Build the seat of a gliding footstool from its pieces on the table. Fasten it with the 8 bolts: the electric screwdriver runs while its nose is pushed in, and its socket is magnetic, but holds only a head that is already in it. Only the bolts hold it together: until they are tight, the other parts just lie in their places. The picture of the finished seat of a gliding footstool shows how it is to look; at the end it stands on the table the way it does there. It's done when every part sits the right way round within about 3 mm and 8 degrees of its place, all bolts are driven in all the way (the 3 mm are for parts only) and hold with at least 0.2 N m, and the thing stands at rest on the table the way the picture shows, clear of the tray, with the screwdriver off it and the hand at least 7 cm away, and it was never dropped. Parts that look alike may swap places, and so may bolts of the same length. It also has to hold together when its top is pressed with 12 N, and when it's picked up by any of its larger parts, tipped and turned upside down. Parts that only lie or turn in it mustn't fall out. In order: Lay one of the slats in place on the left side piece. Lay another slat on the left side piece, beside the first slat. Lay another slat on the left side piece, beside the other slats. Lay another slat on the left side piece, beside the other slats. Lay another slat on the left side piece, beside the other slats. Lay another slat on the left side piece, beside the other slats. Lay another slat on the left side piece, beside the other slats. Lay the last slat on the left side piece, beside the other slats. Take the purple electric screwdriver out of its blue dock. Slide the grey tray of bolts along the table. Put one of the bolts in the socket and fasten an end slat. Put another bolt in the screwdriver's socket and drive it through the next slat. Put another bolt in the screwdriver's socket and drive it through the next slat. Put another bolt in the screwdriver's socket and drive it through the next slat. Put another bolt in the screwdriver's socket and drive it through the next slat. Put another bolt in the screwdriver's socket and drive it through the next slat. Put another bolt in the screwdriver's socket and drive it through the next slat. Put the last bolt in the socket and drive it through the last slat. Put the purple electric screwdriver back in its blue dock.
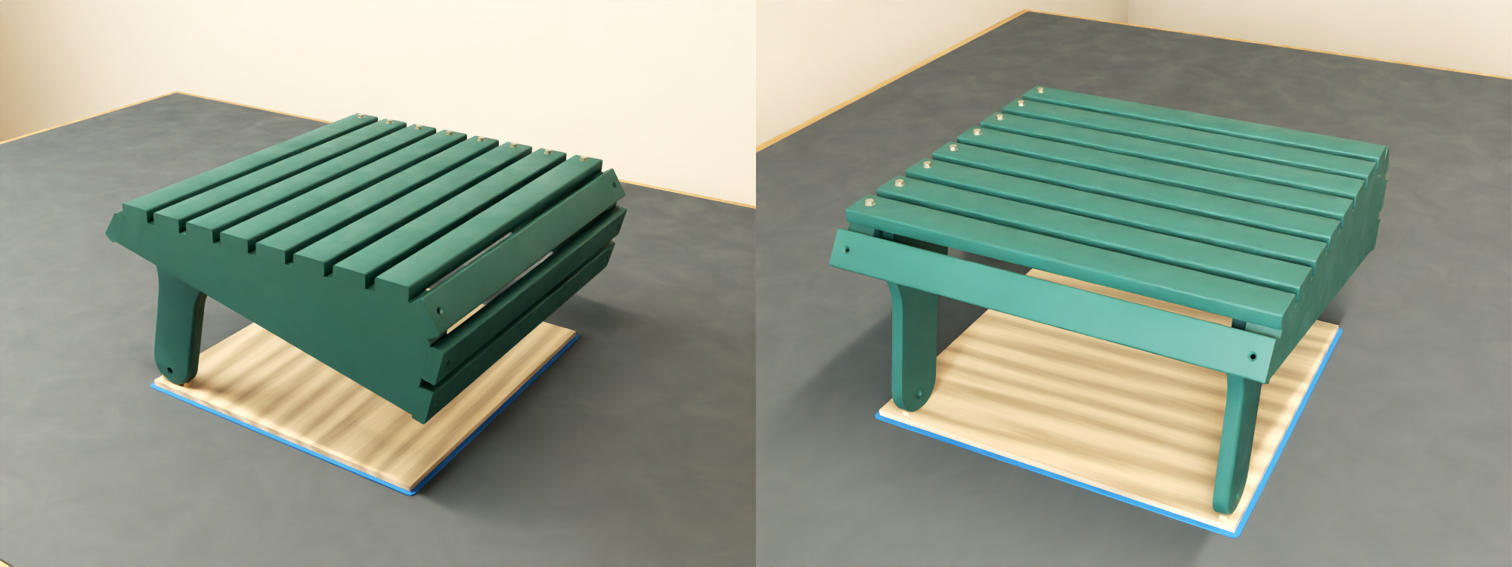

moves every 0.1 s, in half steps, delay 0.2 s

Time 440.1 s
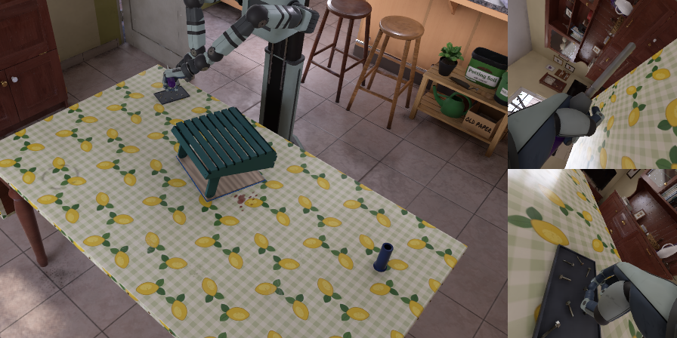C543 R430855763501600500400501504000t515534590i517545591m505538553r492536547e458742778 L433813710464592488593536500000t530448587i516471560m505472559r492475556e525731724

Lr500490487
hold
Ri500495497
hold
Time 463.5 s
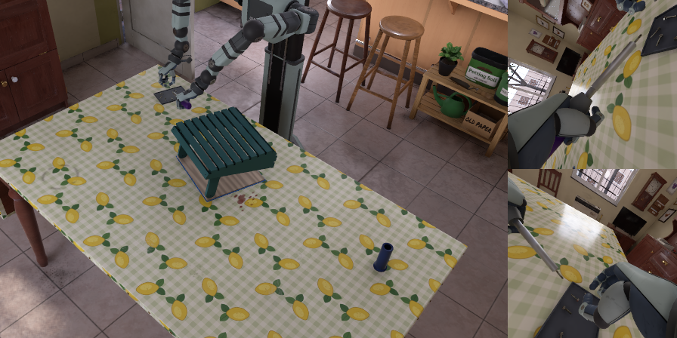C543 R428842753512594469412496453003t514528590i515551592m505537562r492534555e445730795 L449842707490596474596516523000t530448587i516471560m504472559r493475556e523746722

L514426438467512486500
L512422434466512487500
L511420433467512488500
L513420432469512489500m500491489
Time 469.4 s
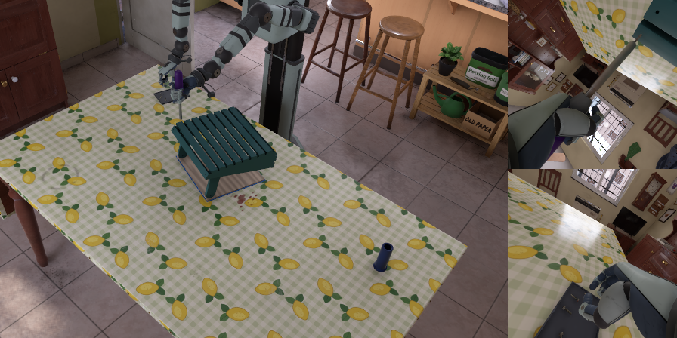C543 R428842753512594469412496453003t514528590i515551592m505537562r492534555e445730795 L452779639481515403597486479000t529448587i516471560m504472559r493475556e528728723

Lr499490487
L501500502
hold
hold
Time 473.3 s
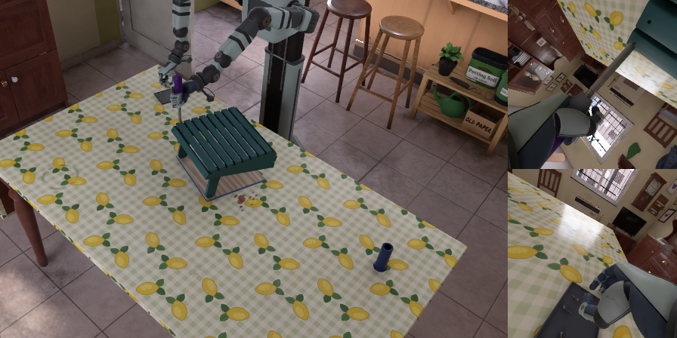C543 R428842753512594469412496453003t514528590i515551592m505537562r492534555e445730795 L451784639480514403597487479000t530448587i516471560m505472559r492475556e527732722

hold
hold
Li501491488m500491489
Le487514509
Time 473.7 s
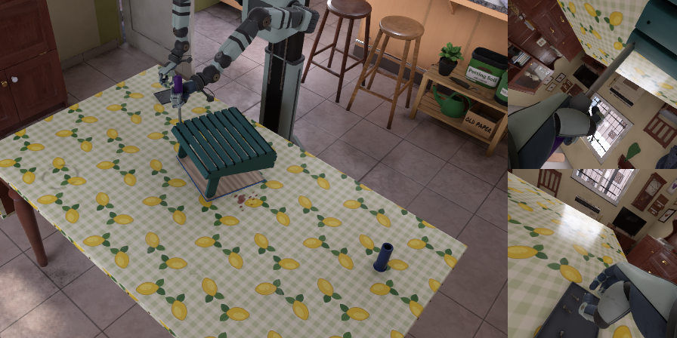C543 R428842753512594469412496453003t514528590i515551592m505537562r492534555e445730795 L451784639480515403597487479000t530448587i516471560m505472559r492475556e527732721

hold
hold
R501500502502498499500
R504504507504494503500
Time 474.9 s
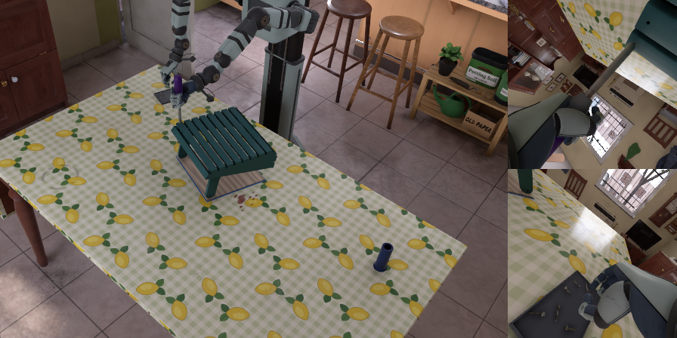C543 R430844759510598480424495435003t514528590i515551592m505537562r492534555e446730794 L451784639480515403597487479000t530448587i516471560m505472559r492475556e526733723

R508510523513470511500 L502512504
R507510517512474509500
R506516511511478508500
R506522506508484507500 L505512504
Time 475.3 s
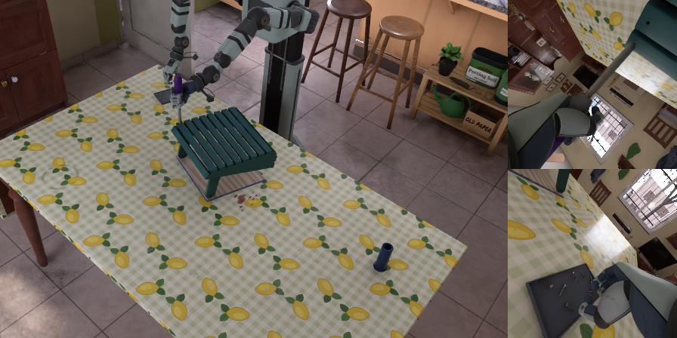C543 R432846765505600494443498418003t514528590i515551592m505537562r492534555e447730793 L451784639480515403597487479000t530448587i517471560m505472559r492475556e526733723

R505526504505490504500
R504528503
R500522500
hold
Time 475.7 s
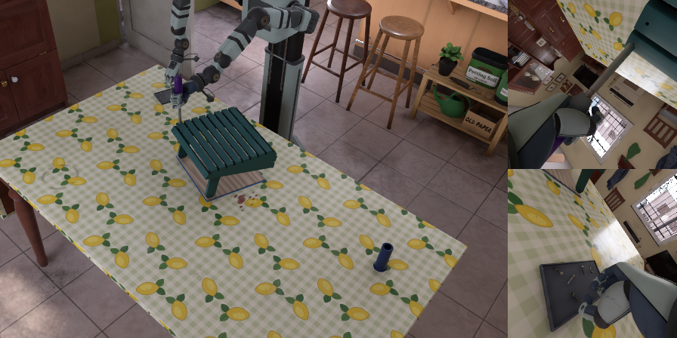C543 R433850767500600500454500411003t514528590i515551592m505537562r492534555e447734791 L451784639480515403597487479000t530448587i517471560m505472559r492475556e526733723

hold
R503498501
L504512503m499491489
Li501491488
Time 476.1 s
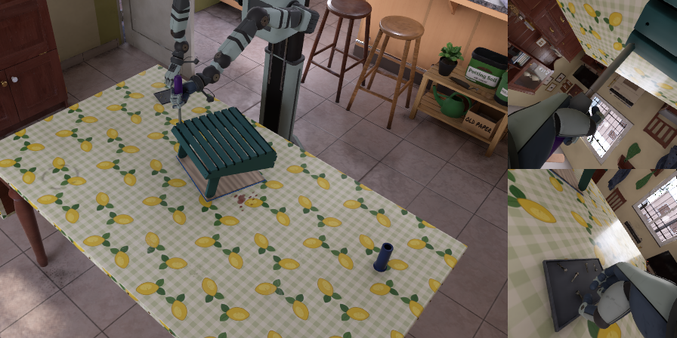C543 R433853767500600500454500411003t514528590i515551592m505537562r492534555e446737791 L451784639480515403597487479000t530448587i517471560m505472559r492475556e526733723

hold
Lm500491489
hold
L504512503
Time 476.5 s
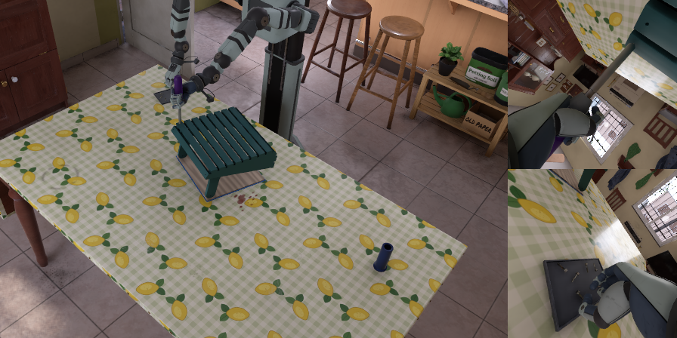C543 R433853767500600500454500411003t514528590i515551592m505537562r492534555e446736791 L451784639480515403597487478000t530448587i516471560m504472559r492475556e526733723

hold
Lr500490487
hold
L505512504m501491489
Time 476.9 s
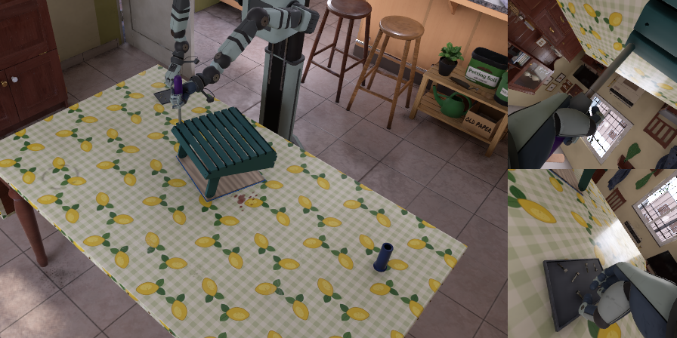C543 R433853767500600500454500411003t514528590i515551592m505537562r492534555e446736791 L451785639480515403597487478000t530448587i516471560m504472559r492475556e526733723

hold
hold
hold
L502512504
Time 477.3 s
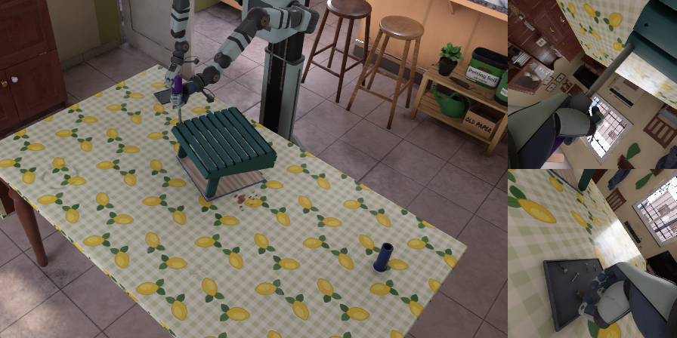C543 R433853767500600500454500411003t514528590i515551592m505537562r492534555e446736791 L451785639480515403597487479000t530448587i516471560m505472559r493475556e526733723

hold
hold
Lm500491489
hold
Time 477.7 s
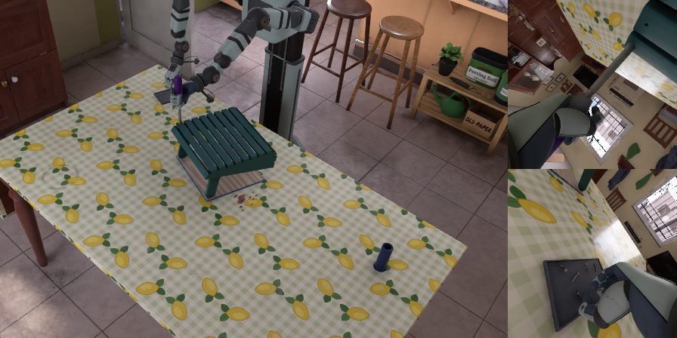C543 R433853767500600500454500411003t514528590i515551592m505537562r492534555e446736791 L451785639481515403597487479000t530448587i516471560m505472559r493475556e526733723

Lr499490488
L505512504
hold
hold
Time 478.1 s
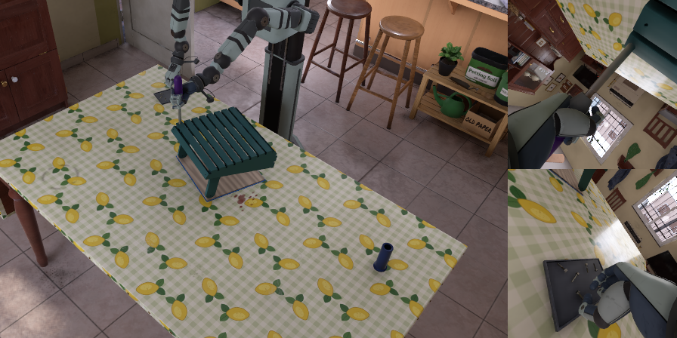C543 R433853767500600500454500411003t514528590i515551592m505537562r492534555e446736791 L451785639480515403597487479000t530448587i516471560m505472559r493475556e526733723

L502512504
hold
hold
hold
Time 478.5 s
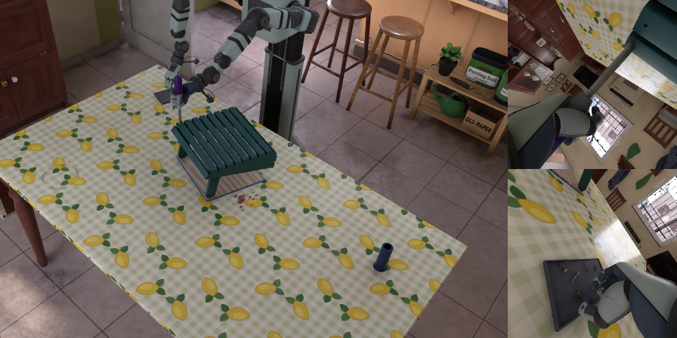C543 R433853767500600500454500411003t514528590i515551592m505537562r492534555e446736791 L451785639480514403597487479000t530448587i516471560m505472559r493475556e526733723

hold
L502512504
hold
Lt499498499
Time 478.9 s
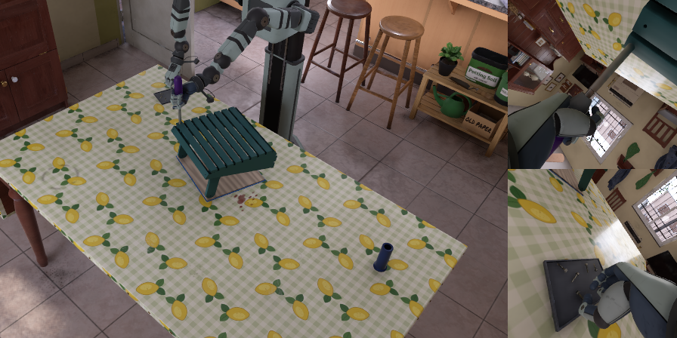C543 R433853767500600500454500411003t514528590i515551592m505537562r492534555e446736791 L451785639481515403597487479000t530448587i516471560m505472559r493475555e526734723

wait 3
L505512504
hold
hold
Lm500491491
Li502491488
Rt500501500i500499500
R501504502500498500500t500502499i500497499
R501510502500496500500t501506497i501494497m500500498r500500498 Lm500491491
R500514500500496500500t500500501i500500501m499500500r500500501 Lr499490490
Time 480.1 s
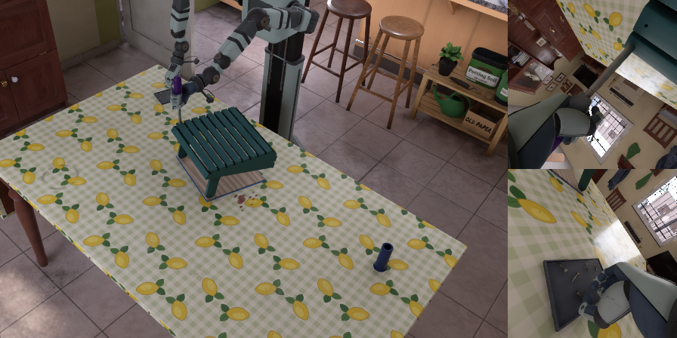C543 R433853767500600500454500411003t514528590i515551592m505537562r492534555e446736791 L451785639481514403597487479000t529448587i517470559m505471559r492474555e526734723

R502514499500496500500i500502501r500500501
R502514499t500497502m500500501r500500501
R500510500
R500506500
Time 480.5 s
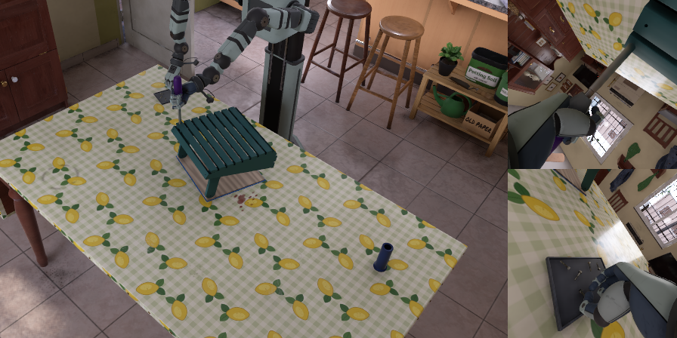C543 R433856767501600500457501410000t515530590i515549592m505537562r492534556e445739791 L451785639481514403597487479000t529448587i517470559m504471559r492474555e526734723

R502504499
R502506499
R503506501
R501506502
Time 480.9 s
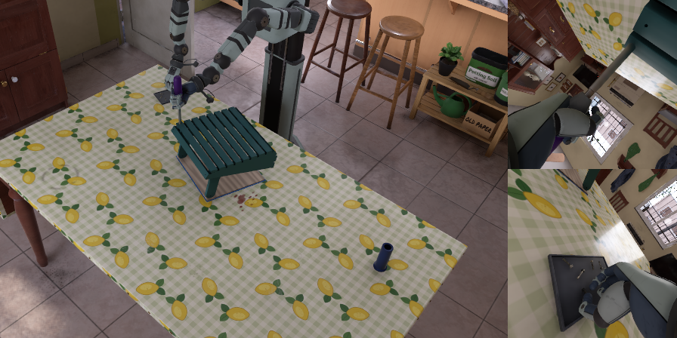C543 R433858767501600500457501410002t515529591i515550592m505537562r492534556e445741790 L451785639481514403597487479000t529448587i517470560m504471559r492474555e526734723

R500506500
Lr499491489
hold
hold
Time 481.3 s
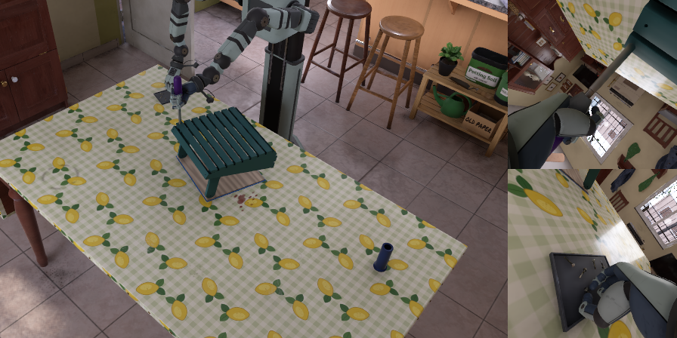C543 R433859767500600500457500410002t515529591i516550591m505537562r492534556e445743790 L451785639481514403597487479000t529448587i517470560m504471559r492474555e526734723

Ri499500501
Rt499500500 L504514503
Lr500491489
Rt500501499
Rt501504499i501497499m500500499r500500499 Li501492487
Rt501506498i501495498m500500497r500500497 Lm500491490
R504504503
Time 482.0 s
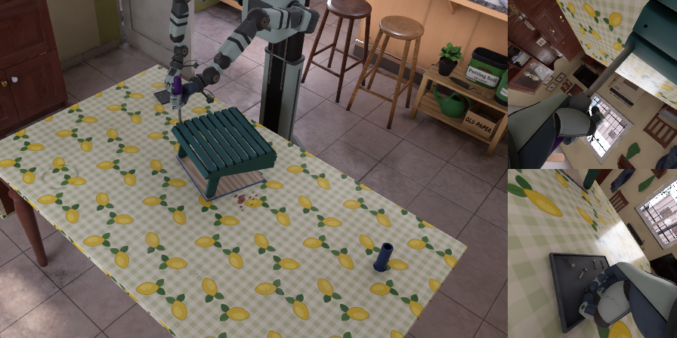C543 R433859767500600500457500410001t514529590i515549591m505537562r492534556e445743790 L451785639481514403597487479000t529448587i517470560m504471559r492474555e526734723

R503502501m500500497r500500498 L505512504
Ri500499500m500500497r500500498
Ri500498500r500500498
R501502502t500503499i500497499m500500497r500500498
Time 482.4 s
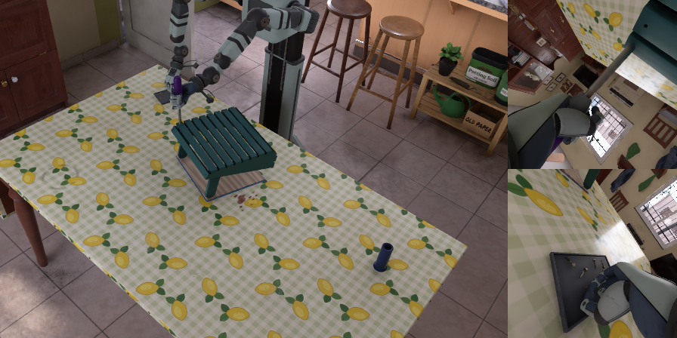C543 R433859767500600500457500410000t515534589i516546590m505537559r492534553e445743790 L451785639480515403597487479000t529448587i516470559m504471559r492474555e526734723

Rr500500498
Rm500500498r500500498
Rm500500498r500500498
Rr500501498
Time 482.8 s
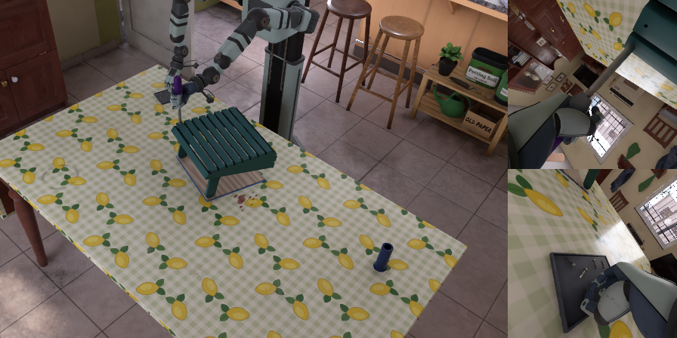C543 R433859767500600500457500410000t515534589i516545590m505537555r492534550e445743790 L451785639481514403597487479000t529448587i516470559m504471559r492474555e526734723

Rm500501498
R501504502r500501499
Rr500501499 Lm501491490
hold
Rr500501499
hold
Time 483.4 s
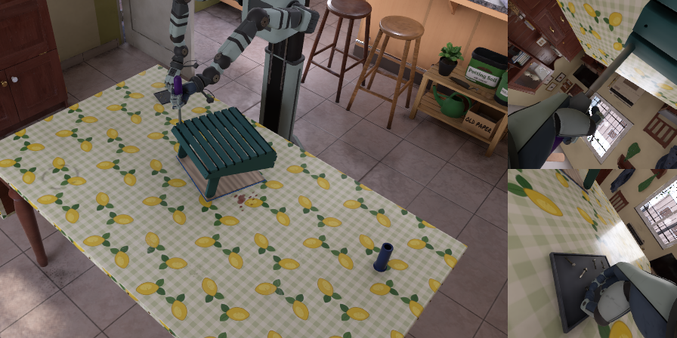C543 R433859767500600500457500410000t515534589i516545590m505538553r492536547e445743790 L451785639481514403597487479000t529448587i516470559m505471559r492474555e526734723

hold
hold
hold
Lr499491488
hold
hold
Lm500491491
hold
hold
Lr500490489
hold
hold
hold
Li502492488
hold
hold
hold
hold
Lm500491490
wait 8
Lr499490490
hold
hold
Li501491488
hold
hold
Lm500491491r499491489
hold
hold
hold
hold
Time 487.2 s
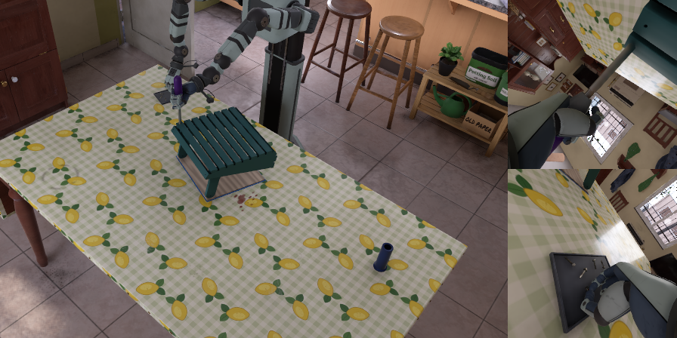C543 R433859767500600500457500410000t515534589i516545590m505538553r492536547e445743790 L451785639480514403597487479000t529448587i517470559m504471559r493474555e526734723

hold
hold
hold
hold
hold
hold
hold
hold
Lm500491490
hold
Lr500491489
hold
L504514503i502492487
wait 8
Lr499491488
hold
Le484516513
Li501492488
L503514505
hold
hold
